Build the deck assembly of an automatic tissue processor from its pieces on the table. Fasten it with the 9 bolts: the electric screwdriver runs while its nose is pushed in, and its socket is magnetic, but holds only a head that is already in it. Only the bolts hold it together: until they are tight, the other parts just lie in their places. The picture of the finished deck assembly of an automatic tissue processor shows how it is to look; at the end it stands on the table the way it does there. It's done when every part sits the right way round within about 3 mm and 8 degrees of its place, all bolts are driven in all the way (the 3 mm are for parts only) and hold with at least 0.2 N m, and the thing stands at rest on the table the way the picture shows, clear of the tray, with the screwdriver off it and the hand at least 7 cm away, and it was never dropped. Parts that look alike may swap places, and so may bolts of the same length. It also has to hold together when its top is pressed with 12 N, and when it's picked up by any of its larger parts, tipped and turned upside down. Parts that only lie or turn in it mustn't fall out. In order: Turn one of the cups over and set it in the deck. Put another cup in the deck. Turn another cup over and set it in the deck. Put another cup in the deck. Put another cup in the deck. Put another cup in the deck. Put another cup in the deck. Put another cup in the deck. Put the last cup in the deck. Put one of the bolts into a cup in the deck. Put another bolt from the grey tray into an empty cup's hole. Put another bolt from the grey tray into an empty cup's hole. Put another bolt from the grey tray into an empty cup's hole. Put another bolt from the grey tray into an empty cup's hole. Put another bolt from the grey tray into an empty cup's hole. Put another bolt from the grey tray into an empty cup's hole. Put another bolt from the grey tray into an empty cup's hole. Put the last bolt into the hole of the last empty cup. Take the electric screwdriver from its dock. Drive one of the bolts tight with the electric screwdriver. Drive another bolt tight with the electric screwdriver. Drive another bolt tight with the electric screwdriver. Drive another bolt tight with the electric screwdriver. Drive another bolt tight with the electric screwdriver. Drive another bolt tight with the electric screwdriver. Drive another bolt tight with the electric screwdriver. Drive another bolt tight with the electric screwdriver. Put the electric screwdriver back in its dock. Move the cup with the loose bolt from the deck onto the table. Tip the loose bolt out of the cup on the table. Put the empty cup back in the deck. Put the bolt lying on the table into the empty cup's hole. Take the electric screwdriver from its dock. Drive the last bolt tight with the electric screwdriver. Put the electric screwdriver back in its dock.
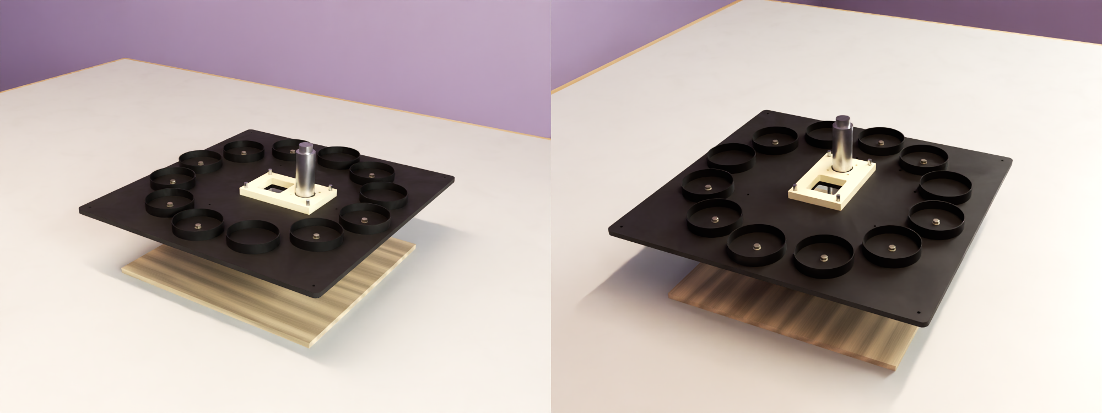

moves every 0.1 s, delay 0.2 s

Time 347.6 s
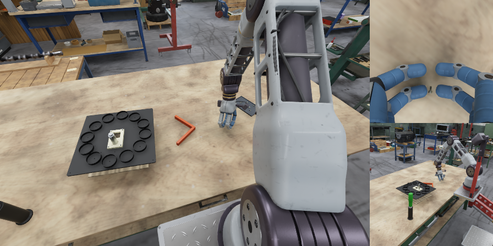C548 R554650378511593464444476421011t518486630i518514631m482514630r482486631e546513347 E484548

R495497502493497476500
R495499503492496476500
R495499503491496477500
R495500502491496477500
R495500501491495477500
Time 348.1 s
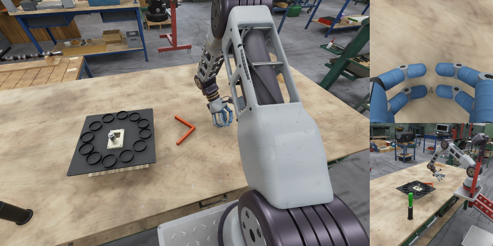C548 R553648379550574454441489420011t518486630i518514631m482514630r482486631e529523352 E484548

R495500502491495477500
R495500502491495477500
R496501502491495480500
R497502501492496485500
R498501500495497490500
